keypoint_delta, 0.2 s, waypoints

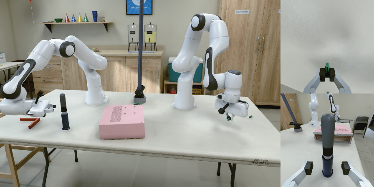R -532 479 1281, 98 9 16, 16 0 -99, 59. L 533 547 1269, 1 100 0, -60 0 80, 9. Camera 617, 0 29 96, 100 1 0

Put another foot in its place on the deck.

L468494499509499497493500507
